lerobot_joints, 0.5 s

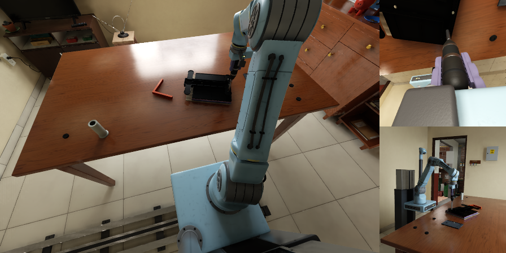R joints 19 28 -1 90 -19 72 -41, 558 -185 202, 1 0 -100, 0 -100 0, 32. Torso joints 423. Base. Camera 7 168 636, 52 -13 -84, -24 -97 0
{"j1.pos": 19.4, "j2.pos": 28.4, "j3.pos": -1.5, "j4.pos": 89.8, "j5.pos": -19.3, "j6.pos": 72.1, "j7.pos": -41.1, "grip.pos": 45, "t1.pos": 422.8, "forward.pos": 0.0, "left.pos": 0.0, "turn_left.pos": 0.0}

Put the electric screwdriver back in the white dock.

{"j1.pos": 19.4, "j2.pos": 28.9, "j3.pos": -1.5, "j4.pos": 90.5, "j5.pos": -18.8, "j6.pos": 70.8, "j7.pos": -40.7, "grip.pos": 0, "t1.pos": 422.6, "forward.pos": 0.0, "left.pos": 0.0, "turn_left.pos": 0.0}
